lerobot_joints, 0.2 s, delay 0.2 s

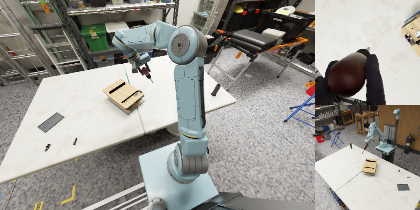R joints 17 33 49 84 -76 111 3, 557 56 330, -9 -37 -93, 3 93 -37, 34. Torso joints 487. Base. Camera 12 159 708, 58 -21 -78, -34 -94 0
{"j1.pos": 16.8, "j2.pos": 33.3, "j3.pos": 49.0, "j4.pos": 84.3, "j5.pos": -76.1, "j6.pos": 111.3, "j7.pos": 3.1, "grip.pos": 47, "t1.pos": 487.1, "forward.pos": 0.0, "left.pos": 0.0, "turn_left.pos": 0.0}

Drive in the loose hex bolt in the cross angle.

{"j1.pos": 0.9, "j2.pos": 40.6, "j3.pos": 44.8, "j4.pos": 70.5, "j5.pos": -84.0, "j6.pos": 128.1, "j7.pos": -32.4, "grip.pos": 35, "t1.pos": 487.5, "forward.pos": 0.0, "left.pos": 0.0, "turn_left.pos": 0.0}
